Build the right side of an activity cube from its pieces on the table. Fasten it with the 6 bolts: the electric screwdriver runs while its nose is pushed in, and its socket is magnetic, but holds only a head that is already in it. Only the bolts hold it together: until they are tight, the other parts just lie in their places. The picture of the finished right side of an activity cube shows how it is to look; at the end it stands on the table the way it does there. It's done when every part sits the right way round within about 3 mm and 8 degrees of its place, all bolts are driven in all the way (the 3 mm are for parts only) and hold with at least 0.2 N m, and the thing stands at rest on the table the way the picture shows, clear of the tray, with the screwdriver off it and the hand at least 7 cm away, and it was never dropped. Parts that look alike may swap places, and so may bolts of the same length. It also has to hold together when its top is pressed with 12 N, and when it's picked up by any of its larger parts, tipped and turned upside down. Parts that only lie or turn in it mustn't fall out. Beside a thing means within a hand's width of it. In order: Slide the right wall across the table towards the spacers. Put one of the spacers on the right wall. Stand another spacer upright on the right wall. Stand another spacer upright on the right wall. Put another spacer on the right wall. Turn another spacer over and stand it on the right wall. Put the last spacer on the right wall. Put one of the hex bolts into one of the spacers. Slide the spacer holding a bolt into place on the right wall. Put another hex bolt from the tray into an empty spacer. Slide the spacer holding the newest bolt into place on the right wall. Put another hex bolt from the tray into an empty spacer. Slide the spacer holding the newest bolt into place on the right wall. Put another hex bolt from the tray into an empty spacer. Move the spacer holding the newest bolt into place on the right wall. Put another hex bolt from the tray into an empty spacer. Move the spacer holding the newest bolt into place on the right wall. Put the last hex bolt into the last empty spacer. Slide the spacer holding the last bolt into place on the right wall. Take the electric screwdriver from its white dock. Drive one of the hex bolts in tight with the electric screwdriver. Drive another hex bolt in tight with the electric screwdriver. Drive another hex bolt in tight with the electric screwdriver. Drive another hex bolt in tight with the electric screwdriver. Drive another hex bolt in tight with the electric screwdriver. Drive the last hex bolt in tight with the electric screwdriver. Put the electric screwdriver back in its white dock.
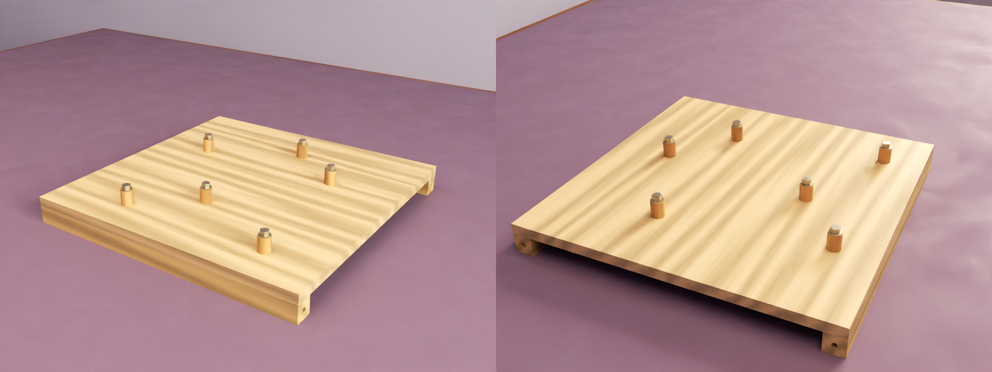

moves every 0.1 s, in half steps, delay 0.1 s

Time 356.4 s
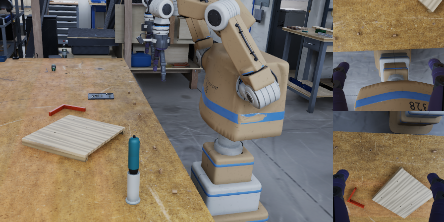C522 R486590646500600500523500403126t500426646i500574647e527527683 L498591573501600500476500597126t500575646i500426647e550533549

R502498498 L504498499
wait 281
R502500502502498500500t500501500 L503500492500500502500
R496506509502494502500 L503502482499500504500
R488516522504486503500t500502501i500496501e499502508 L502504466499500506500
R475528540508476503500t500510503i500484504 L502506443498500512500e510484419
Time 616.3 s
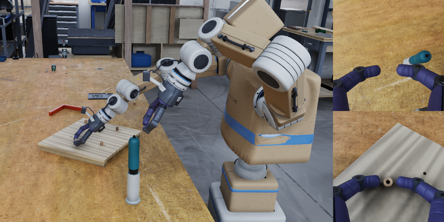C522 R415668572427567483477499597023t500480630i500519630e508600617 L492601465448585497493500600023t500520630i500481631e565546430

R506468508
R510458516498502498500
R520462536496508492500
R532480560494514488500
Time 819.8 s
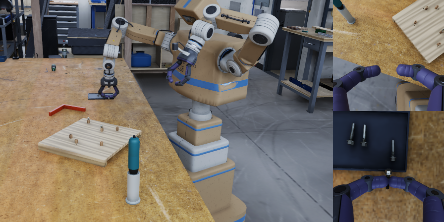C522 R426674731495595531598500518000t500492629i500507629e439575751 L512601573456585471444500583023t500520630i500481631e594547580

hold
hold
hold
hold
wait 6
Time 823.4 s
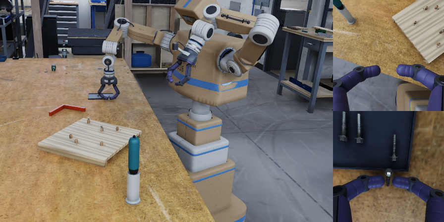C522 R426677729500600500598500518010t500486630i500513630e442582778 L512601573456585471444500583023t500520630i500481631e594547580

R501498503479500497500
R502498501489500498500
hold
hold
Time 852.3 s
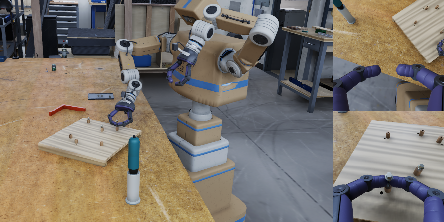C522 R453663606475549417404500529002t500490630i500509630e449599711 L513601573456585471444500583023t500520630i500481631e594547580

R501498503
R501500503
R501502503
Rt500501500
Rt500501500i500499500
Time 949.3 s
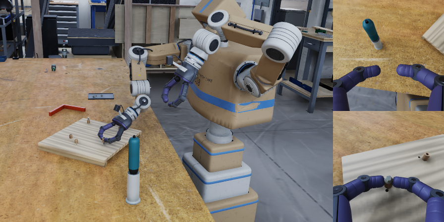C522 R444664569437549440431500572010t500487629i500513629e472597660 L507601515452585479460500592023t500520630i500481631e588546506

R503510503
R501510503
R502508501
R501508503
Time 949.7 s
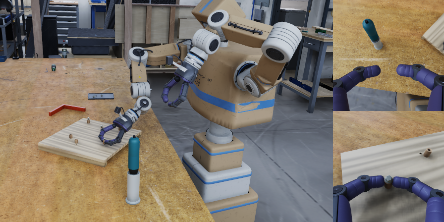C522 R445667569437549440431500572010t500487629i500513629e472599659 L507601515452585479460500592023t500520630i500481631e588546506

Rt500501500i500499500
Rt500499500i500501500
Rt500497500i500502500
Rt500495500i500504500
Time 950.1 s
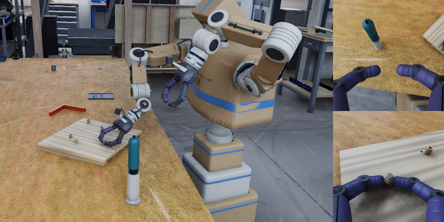C522 R445668569437549440431500572012t500485630i500514630e472599659 L507601515452585479460500592023t500520630i500481631e588546506

Ri500504500
Rt500497500
Rt500498500i500503500
Ri500502501
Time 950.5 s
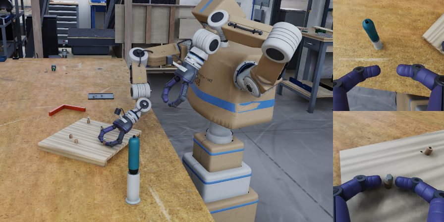C522 R445667569437549440431500572020t500481630i500518630e472599659 L507601515452585479460500592023t500520630i500481631e588546506

hold
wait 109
R501494503
R501488503
R501478503
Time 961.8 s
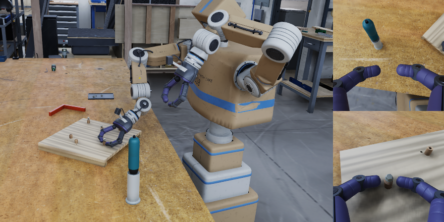C522 R445667569437549440431500572022t500480630i500519630e472599659 L507601515452585479460500592023t500520630i500481631e588546506

R501468503
R502458505499502497500
R502452511496506492500
R499460525489512483500
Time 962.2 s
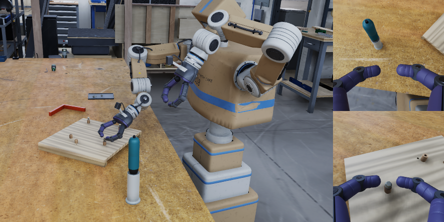C522 R445659570437549440432502573022t500480630i500519630e471596662 L507601515452585479460500592023t500520630i500481631e588546506

R498478542480520472500
R497492556474528461500
R497498567471534456500
R498498571470538453500i500499500
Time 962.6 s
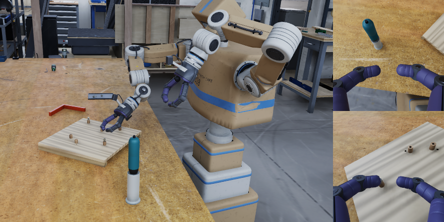C522 R444657581440555443451531581022t500480630i500519630e467599674 L507601515452585479460500592023t500520630i500481631e588546506

R497498573469540451500
R495498573471542451500t500501500
R495500573473544452500
R498500571472544454500
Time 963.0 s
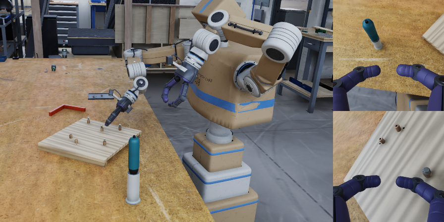C522 R443657595444563447491559580021t500481630i500518630e465604686 L507601515452585479460500592023t500520630i500481631e588547506

R499500574472546454500
R497500573474548455500i500498499
R497500573474550455500t500503499i500495498
R496498571476550455500t500504498i500493497
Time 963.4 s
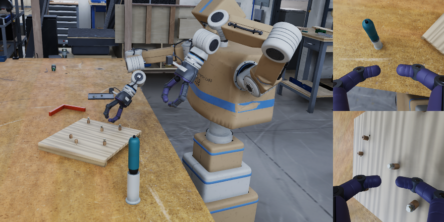C522 R443657611449571451537569562018t500482629i500517630e466606698 L507601515452585479460500592023t500520630i500481631e588547506

R498498571478550456500t500504498i500493497e504482548
R498498570479550458500t500498502i500503502e503472550
R500498572479552458500t500497502e506468553
R498500571478554460500t500498502i500505503e507470551
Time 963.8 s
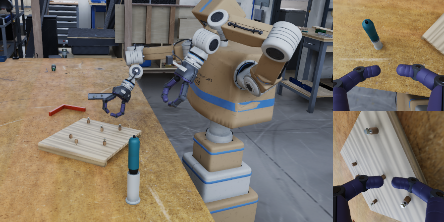C522 R442658626454578457574560530016t500483630i500515630e467601709 L507601515452585479460500592023t500520630i500481631e588546506

R498498570480554461500
R498498570482554462500e515478548
R497492569482556462500
R496496571484558462500e518478545
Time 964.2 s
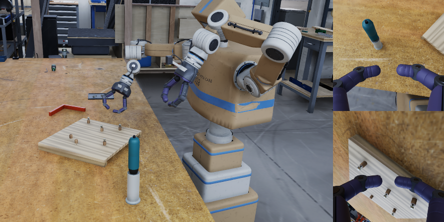C522 R441657640460583462592538489018t500483630i500517631e470596720 L507601515452585479460500592023t500520630i500481631e588546506

R497500573484560462500
R497496573485560465500t500501500i500499500e521482543
R498496571486560467500
R498498571488560468500e521480535
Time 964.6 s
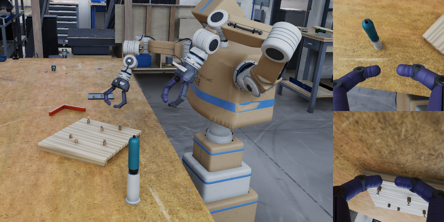C522 R441658656467589468584512447016t500483630i500516631e475593730 L507602515452585479460500592023t500520630i500481631e588547506

R496496571490562469500
R497498569489562471500t500501500i500499500
R496500571491564471500e521490529
R498498571493562472500t500501499i500497499
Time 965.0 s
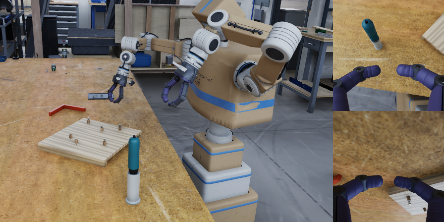C522 R440658671474593474552491415015t500484630i500515631e480590737 L507601515452585479460500592023t500520630i500481631e588546506

R498494570494562475500t500501500i500499500e518482521
R498496571494566475500
R496498571495566477500i500501500e515480516
R498504571497566478500i500500501e514480514 Le497506501
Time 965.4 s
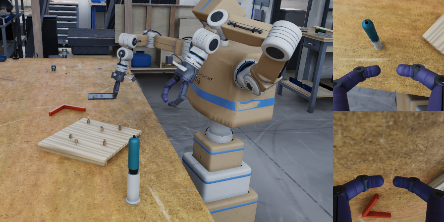C522 R439658686480596480506481402013t500485630i500514630e484587742 L507601515452585479460500592023t500520630i500481631e588545506

R500504572499566478500i500500501e513478511
R500510572499568478500i500499500e512486508
R496510571500568481500
R498516571502568482500
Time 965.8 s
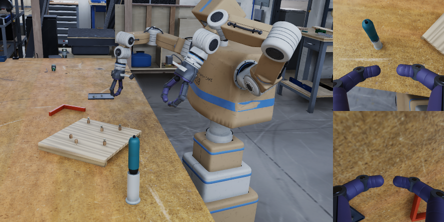C522 R439661701487598487456482412013t500485630i500514631e487584745 L507601515452585479460500592023t500520630i500481631e588547506

R498516571504568484500
R498514570505568485500t500501500e499496497
R498514570505566485500
R498514570507564487500
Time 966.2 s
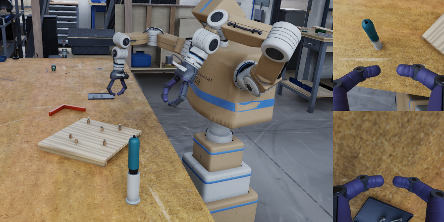C522 R438665716495600493418492443012t500486630i500514631e487585745 L507601515452585479460500592023t500520630i500481631e588547506

R500516570508560490500
R499516568507550492500i500499500
R499514561506532496500
R499510551504518499500
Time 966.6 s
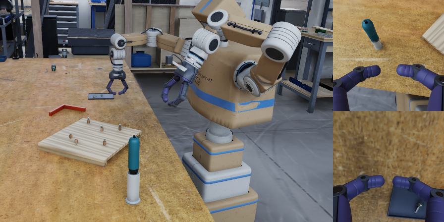C522 R438669731500600498403499475011t500486630i500513631e487586745 L507601515452585479460500592023t500520630i500481631e588547506

R502504535
R502500518502502501500
R502498507
hold
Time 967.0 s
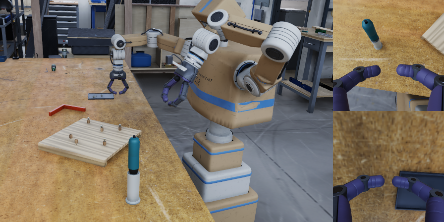C522 R438670736500600499402500479011t500486630i500513631e488587746 L507601515452585479460500592023t500520630i500481631e588547506

hold
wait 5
B499497503
B497487510
B494474520
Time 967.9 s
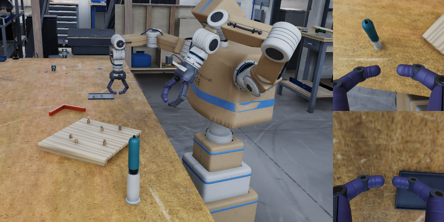C522 R437670736499600500402499478011t500486630i500513631e486587747 L507601515452585479459500591023t500520630i500481631e589547508

B491462529
B488453535
B488449538
B488450538
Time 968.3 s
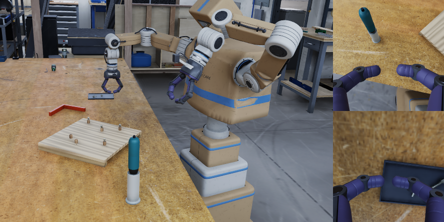C522 R425670741500600500405499470011t500486630i500513631e472587756 L514601527454585475452500588023t500520630i500481631e597547529

B490456533
B492467525
B495480515
hold
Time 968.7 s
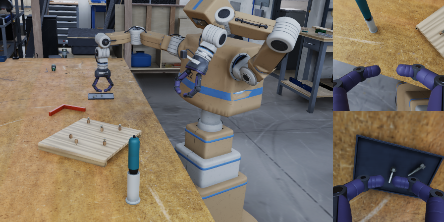C522 R413670744500600499408500462011t500486630i500513631e460587763 L520601539456585471444500583023t500520630i500481631e602547545

hold
hold
hold
hold
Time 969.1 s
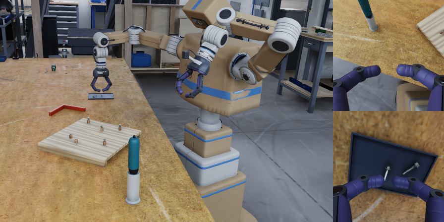C522 R412670744500600500408499461011t500486630i500513631e460587763 L521602539456585471444500583023t500520630i500481631e602547545

hold
hold
hold
hold
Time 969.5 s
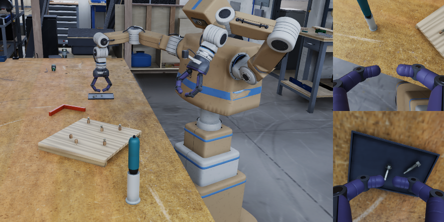C522 R412670744500600500408499461011t500486630i500513631e460587763 L520601540456585471444500583023t500520630i500481631e602547545

hold
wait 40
R503498499
R504504500
R506514501
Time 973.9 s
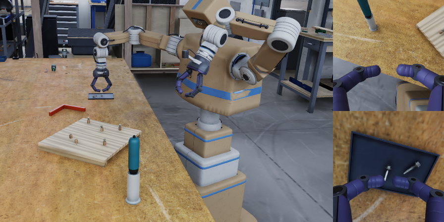C522 R413670744500600500408499461011t500486630i500513631e460587763 L520601540456585471444500583023t500520630i500481631e602547545

R506524501
R503528499
R503520499
R503512499
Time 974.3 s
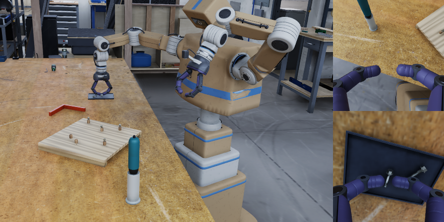C522 R413676744500600500408500461011t500486630i500513631e460589763 L520601540456585471444500583023t500520630i500481631e602547545

hold
hold
hold
hold
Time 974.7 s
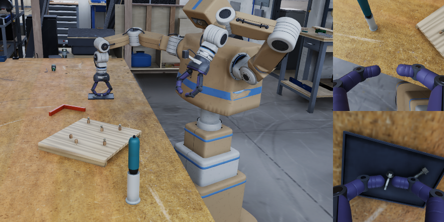C522 R413677744499600499408499461009t500487630i500512630e460589763 L520601539456585471444500583023t500520630i500481631e602547545

Rt500501500i500501501
hold
hold
Ri500502501
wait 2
R502498501i500500501
Rt500502499i500496499
Rt500504498i500494497
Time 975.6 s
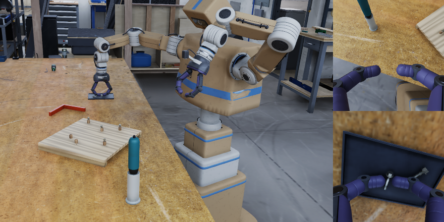C522 R413677744499600499408499461009t500487630i500513631e460589763 L520601540456585471444500583023t500520630i500481631e602547545

Rt500505497i500493496
Rt500504498i500494497
Rt500502500i500498500
hold
